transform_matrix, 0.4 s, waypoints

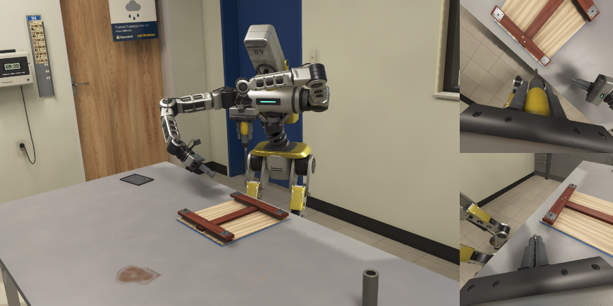R 410 -169 851, 0 83 -56, 96 15 22, 2. L 431 1 1039, 1 0 -100, 1 -100 0, 34. Base. Camera 2179 682 1529, -88 -38 -29, -38 92 -5
right matrix: -0.270 0.963 -0.004 0.410 0.535 0.153 0.831 -0.169 0.800 0.222 -0.557 0.851; gripper: 0.002
left matrix: 1.000 0.006 0.007 0.431 0.006 -1.000 0.001 0.001 0.007 -0.001 -1.000 1.039; gripper: 0.034
base: 0.000 0.000 0.000

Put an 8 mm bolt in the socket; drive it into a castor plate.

right matrix: -0.107 0.994 -0.005 0.427 0.365 0.044 0.930 -0.074 0.925 0.098 -0.367 0.862; gripper: 0.000
left matrix: 1.000 0.006 0.001 0.430 0.006 -1.000 0.000 0.002 0.001 0.000 -1.000 1.040; gripper: 0.000
